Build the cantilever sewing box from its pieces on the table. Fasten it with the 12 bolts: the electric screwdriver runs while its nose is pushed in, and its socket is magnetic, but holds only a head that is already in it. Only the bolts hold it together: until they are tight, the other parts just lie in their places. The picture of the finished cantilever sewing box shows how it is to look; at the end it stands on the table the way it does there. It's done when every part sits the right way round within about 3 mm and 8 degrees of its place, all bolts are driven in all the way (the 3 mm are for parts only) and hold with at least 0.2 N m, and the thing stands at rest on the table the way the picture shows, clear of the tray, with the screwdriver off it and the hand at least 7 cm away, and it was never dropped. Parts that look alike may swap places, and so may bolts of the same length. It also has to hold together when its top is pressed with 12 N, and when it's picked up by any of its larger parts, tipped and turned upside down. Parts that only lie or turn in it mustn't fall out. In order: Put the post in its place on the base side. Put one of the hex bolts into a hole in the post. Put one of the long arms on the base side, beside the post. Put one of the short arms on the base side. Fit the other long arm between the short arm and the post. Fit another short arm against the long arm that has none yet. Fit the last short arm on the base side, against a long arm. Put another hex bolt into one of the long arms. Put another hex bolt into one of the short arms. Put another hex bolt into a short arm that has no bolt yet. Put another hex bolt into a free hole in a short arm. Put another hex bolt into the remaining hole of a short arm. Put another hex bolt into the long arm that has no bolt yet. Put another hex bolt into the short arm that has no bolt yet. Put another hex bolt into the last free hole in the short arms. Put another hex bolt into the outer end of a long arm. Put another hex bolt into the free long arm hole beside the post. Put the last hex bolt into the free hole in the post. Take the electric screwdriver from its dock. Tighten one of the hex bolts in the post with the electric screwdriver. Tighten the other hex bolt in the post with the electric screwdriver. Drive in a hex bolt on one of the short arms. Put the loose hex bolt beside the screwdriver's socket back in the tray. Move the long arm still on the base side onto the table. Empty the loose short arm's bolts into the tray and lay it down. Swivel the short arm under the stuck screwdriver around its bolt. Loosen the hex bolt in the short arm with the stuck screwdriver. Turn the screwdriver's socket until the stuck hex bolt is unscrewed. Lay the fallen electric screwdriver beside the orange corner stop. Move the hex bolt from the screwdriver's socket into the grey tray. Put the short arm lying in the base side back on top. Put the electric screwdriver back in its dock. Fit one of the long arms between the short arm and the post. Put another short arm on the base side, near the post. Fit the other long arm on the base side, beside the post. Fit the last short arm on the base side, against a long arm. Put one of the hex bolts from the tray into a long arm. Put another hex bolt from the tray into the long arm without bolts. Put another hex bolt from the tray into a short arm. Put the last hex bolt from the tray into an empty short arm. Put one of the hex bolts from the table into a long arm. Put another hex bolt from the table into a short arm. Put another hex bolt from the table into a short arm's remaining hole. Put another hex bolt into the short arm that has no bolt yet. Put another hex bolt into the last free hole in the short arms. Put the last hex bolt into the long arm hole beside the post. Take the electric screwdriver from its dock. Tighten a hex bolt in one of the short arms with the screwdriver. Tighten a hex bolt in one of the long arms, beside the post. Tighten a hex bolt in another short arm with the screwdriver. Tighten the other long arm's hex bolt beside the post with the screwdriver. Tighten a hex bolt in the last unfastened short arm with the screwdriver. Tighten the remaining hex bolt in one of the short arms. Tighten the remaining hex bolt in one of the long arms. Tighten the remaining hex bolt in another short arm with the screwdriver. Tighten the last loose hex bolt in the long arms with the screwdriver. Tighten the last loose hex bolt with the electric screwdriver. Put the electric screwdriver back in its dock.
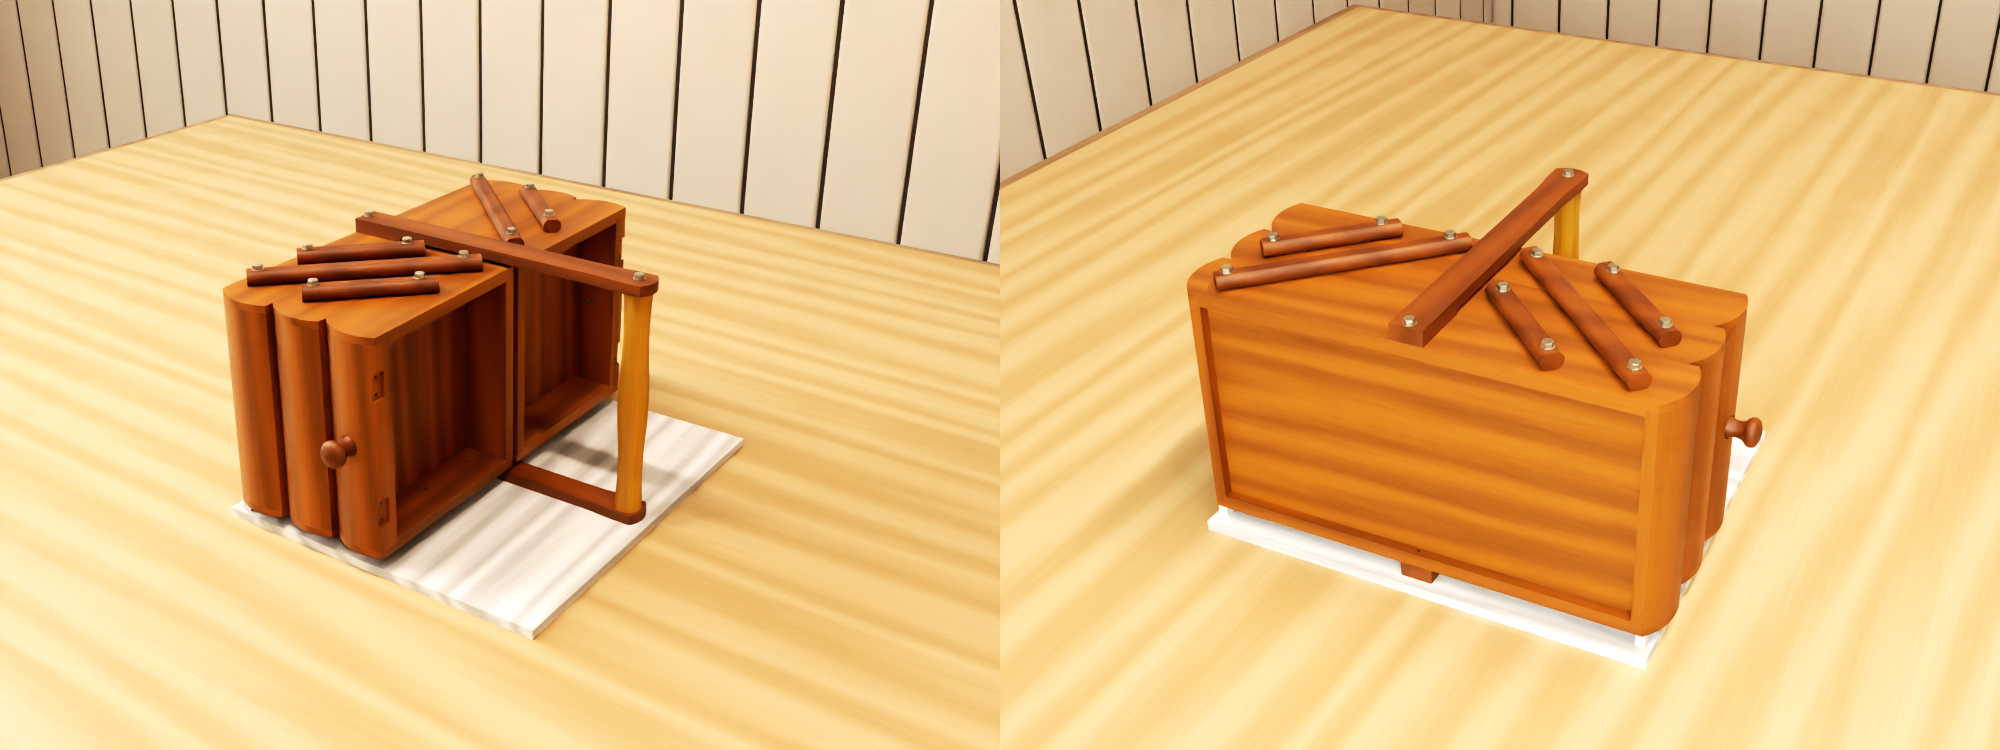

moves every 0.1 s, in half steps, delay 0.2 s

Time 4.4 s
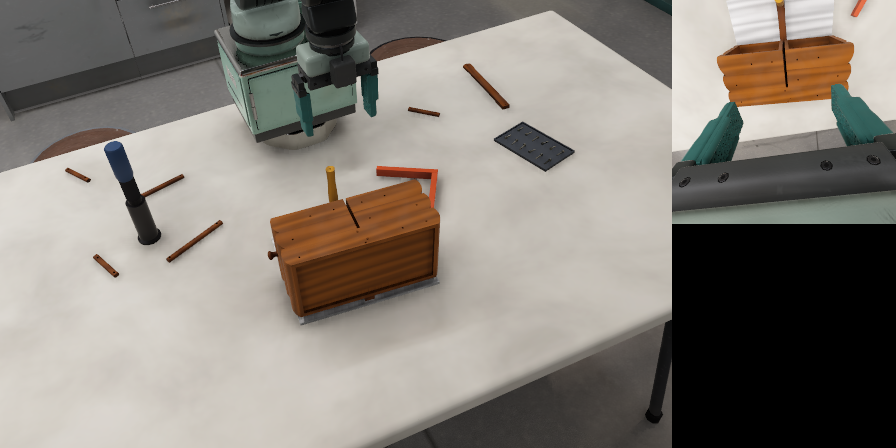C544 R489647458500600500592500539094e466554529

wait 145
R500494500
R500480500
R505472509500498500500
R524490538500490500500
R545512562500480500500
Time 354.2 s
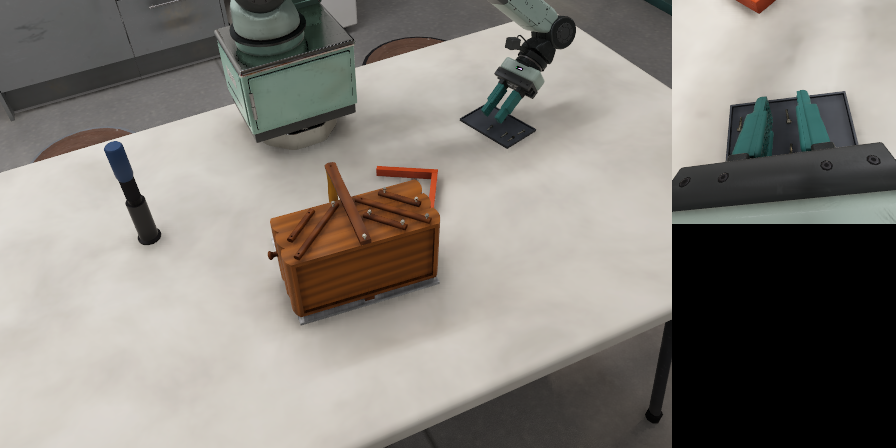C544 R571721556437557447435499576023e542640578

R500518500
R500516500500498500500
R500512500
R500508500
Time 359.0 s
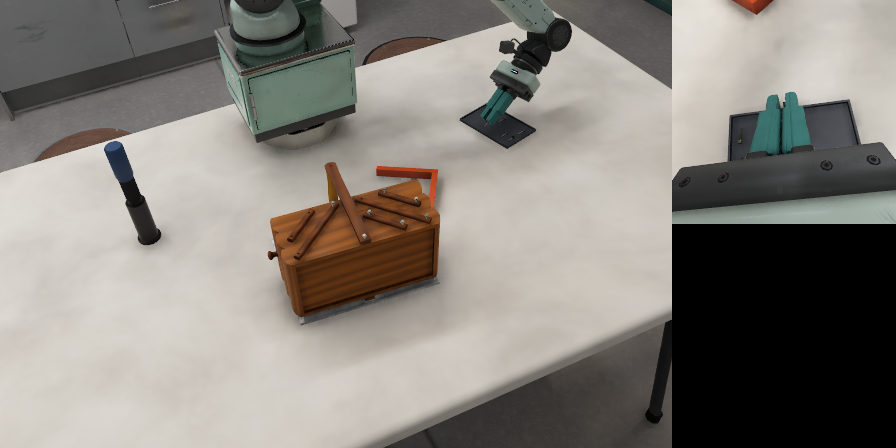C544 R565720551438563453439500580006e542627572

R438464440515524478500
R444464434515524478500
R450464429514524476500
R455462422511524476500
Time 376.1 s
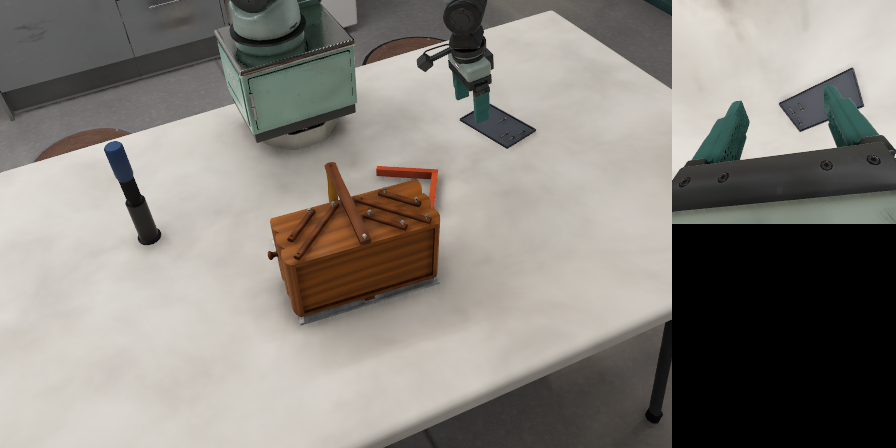C544 R559702540511599505464499593080e514574544

R570536566496482507500e557552559
R570536566494480505500
R568536567496480504500
R566534564496482504500
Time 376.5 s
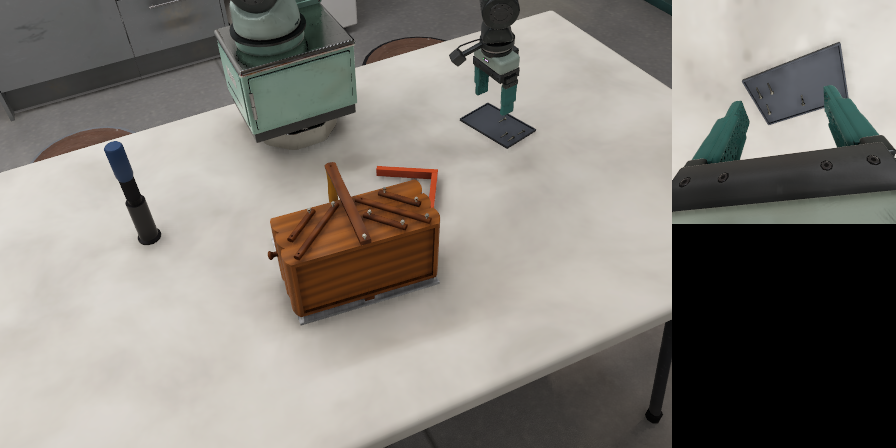C544 R574710556505600503451499587080e527586556

R556532554496484504500
R545530540497488503500
R526526522499494501500
R508522506
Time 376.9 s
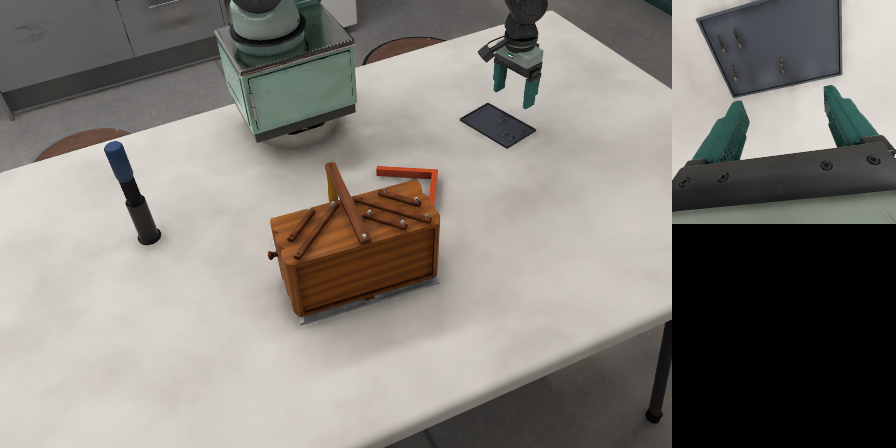C544 R587717569501600500440500580080e534598565

R501514499
R499506499
hold
R500500500
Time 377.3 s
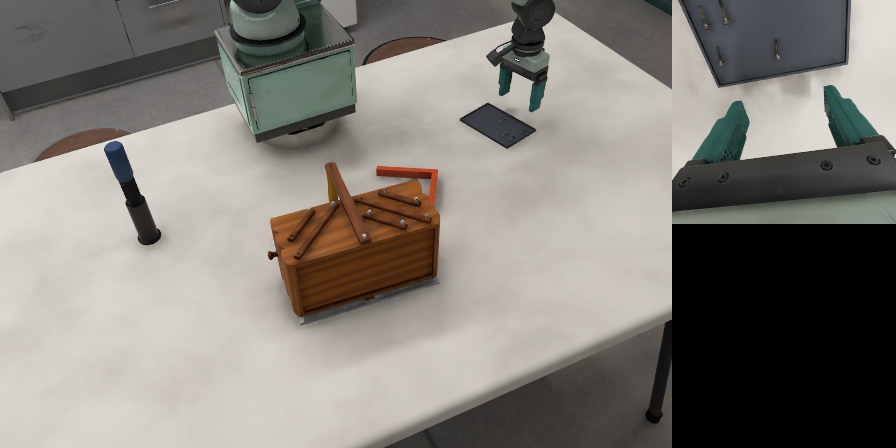C544 R589721570500600500439500579080e536601565

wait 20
R500506500
R500516500
R500522500
R500524500
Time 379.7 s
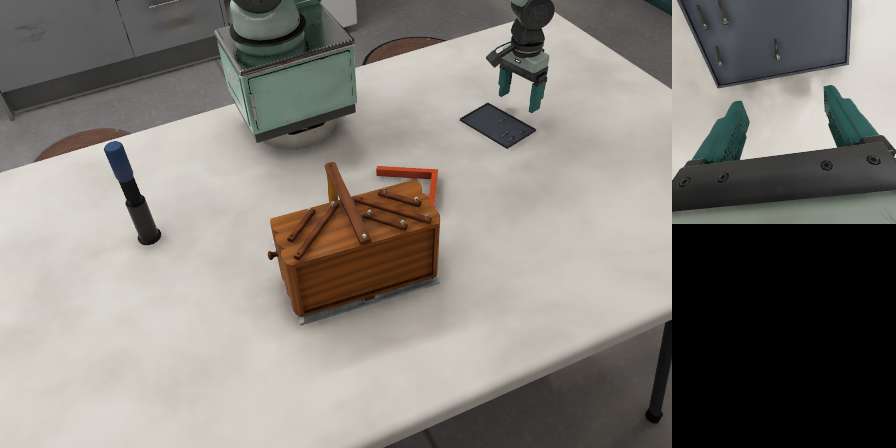C544 R589723570500600500439500579080e536603565

R499524499
R499518499
R497514497
R496510496
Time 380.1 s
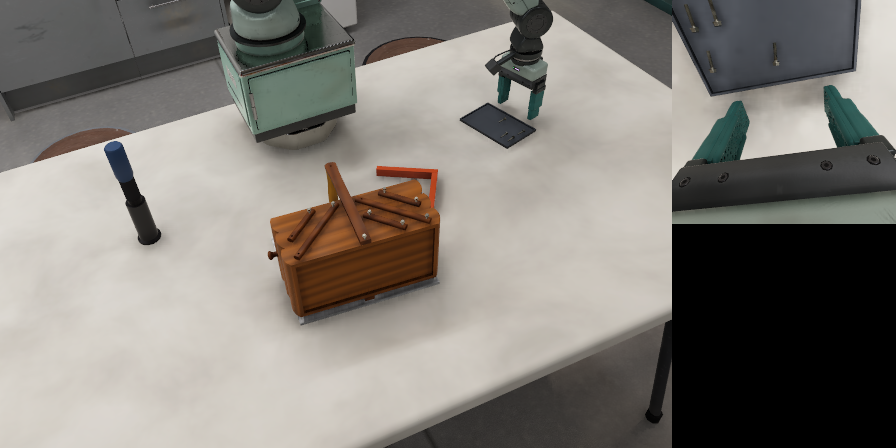C544 R589728570500600500439500579080e537606565

R492504494
R492502494
R492502494
R489502491
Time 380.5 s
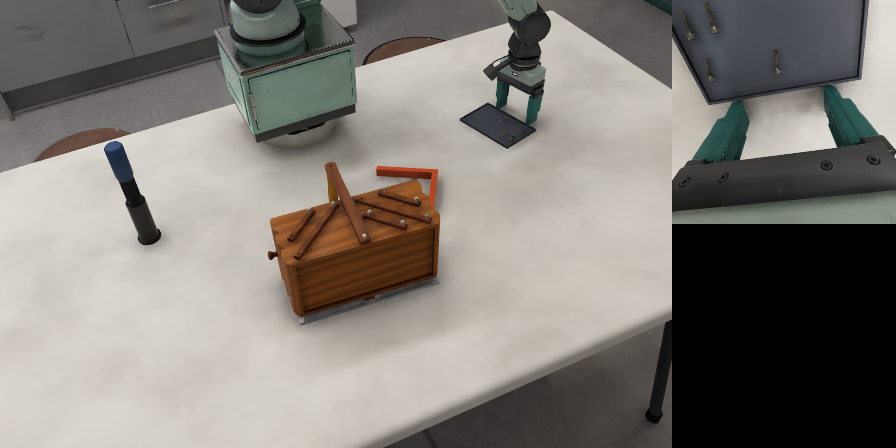C544 R588729569500600500439500579080e537606565

R481504485
R474504481
R470504476
R467504473
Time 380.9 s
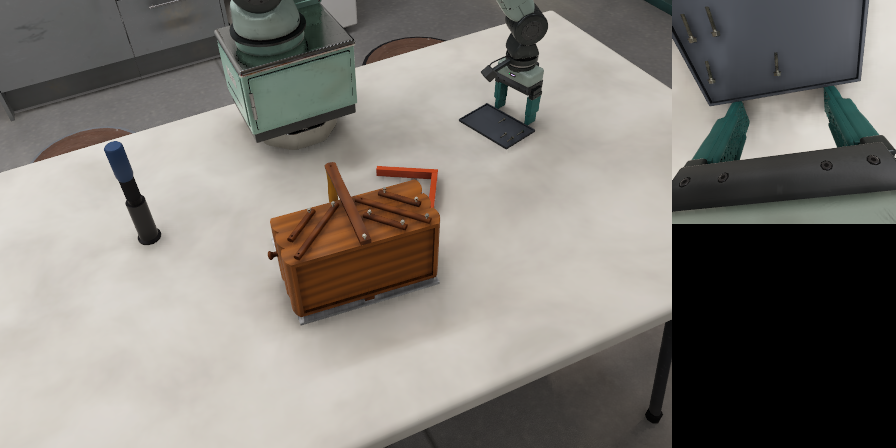C544 R586729568502600501439501579080e537605563

R464504473
R464504473
R464504473
R464504473
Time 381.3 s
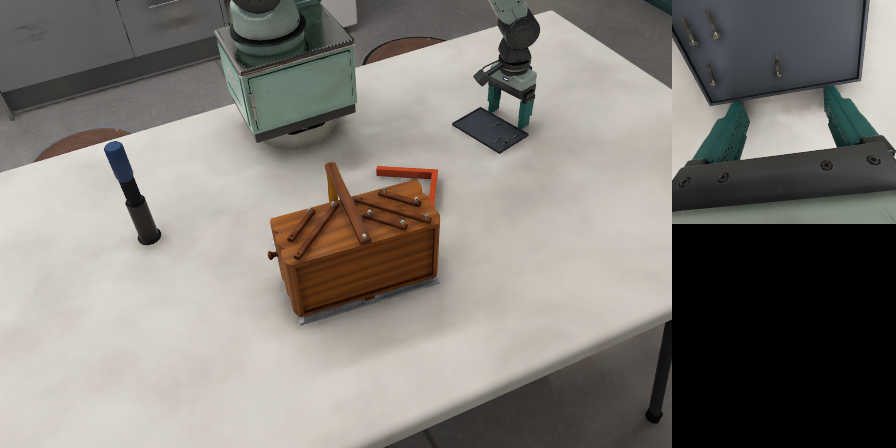C544 R581729564502600501439501579080e535602560

R464502473
R464502473
R470502476
R470502476
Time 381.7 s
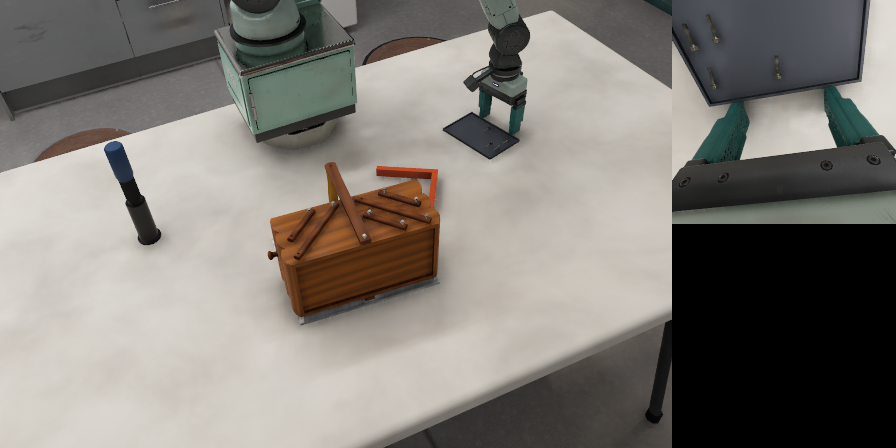C544 R575729559502600500439501579080e534599557

R468502478
R468502478
R470502476
R470502476
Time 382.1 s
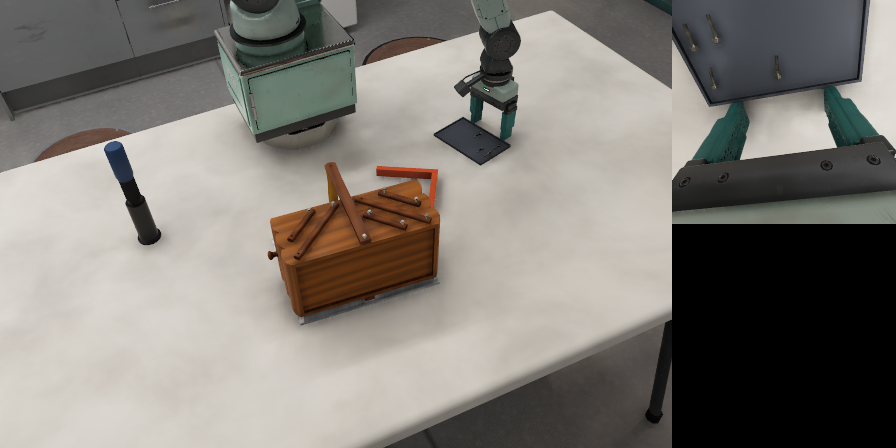C544 R570729555501600500439501579080e533597555

R470502476
R468502478
R472502479
R475502482
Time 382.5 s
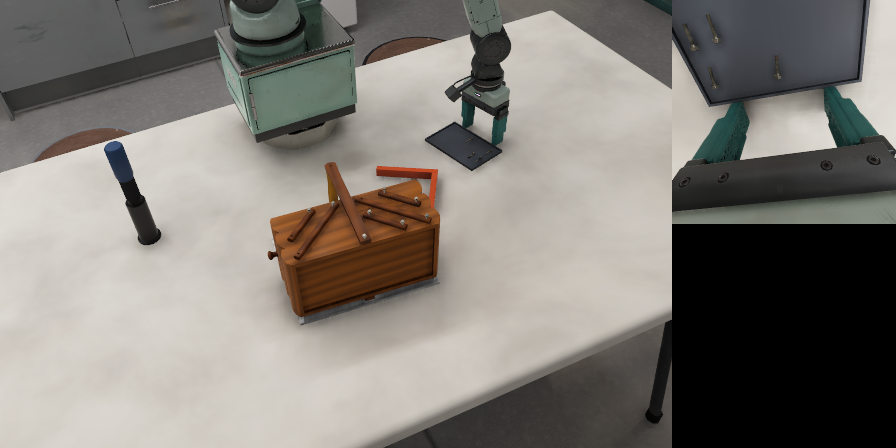C544 R564729551501600500439501579080e531596551

R481500485
R485500490
R493500496
R500500500
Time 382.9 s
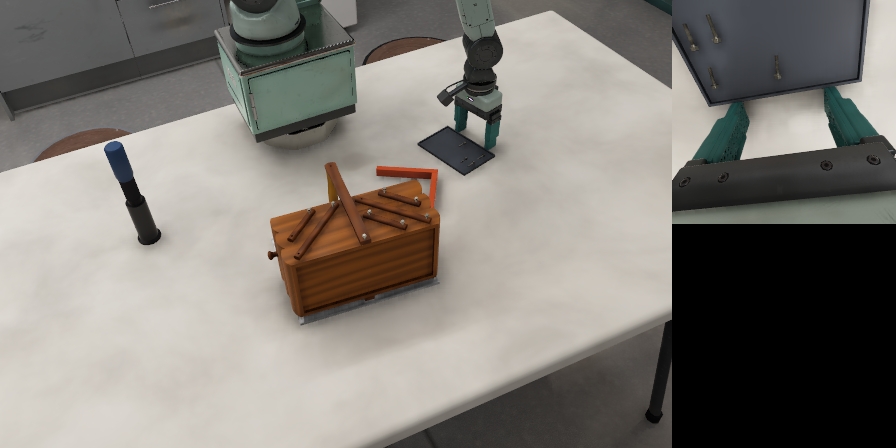C544 R560729548501600500439501579080e530595549

R504498504
R510498507
R508498506
hold
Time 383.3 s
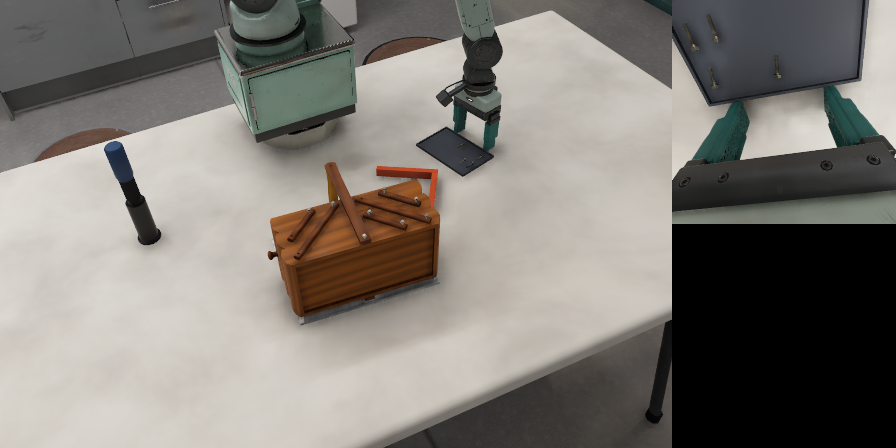C544 R561729548500600500439500579080e530595550

hold
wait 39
R501496501
R501484501
R501472501498500504500
